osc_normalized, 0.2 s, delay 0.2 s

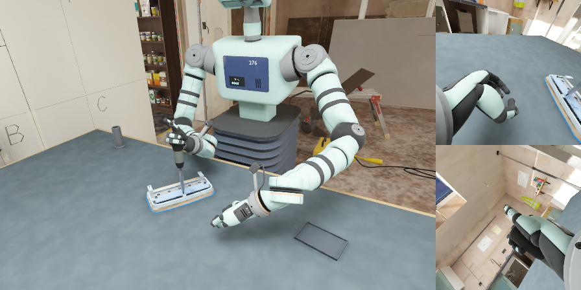R 534 0 247, 68 60 41, 57 -79 22, 0, tips 60 77 66, 17 31 72, 4 21 60. L 568 153 67, -34 -73 -60, -94 26 21, 6, tips 14 -26 90, 15 -53 91, 5 -37 62. Base. Camera 1032 457 549, -75 -49 -44, -52 85 -4

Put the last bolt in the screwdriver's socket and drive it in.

[0.002, 0.001, -0.016, 0.000, 0.000, 0.000, 1.00, 0.000, 0.000, 0.000, 0.000, 0.000, 0.000, 0.000, 0.000, 0.000, 0.000, 0.000, 0.000, 0.000, 0.000, 0.000, 0.85, 0.000, 0.000, 0.000, 0.000, 0.000, 0.000, 0.000, 0.000, 0.000, 0.000, 0.000, 0.000]
